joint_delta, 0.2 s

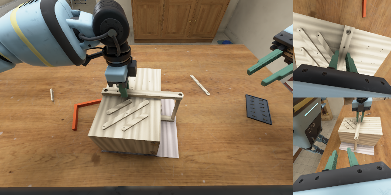R joints 85 57 -25 99 131 -104 123, 431 -277 298, -26 78 -57, 94 33 1, 31. L joints 125 24 -85 101 -85 95 162, 484 71 185, 0 0 -100, 100 -8 0, 22. Torso joints 361. Base. Camera 206 0 496, 62 0 -78, -1 -100 0

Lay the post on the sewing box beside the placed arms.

L498500499501498498500478
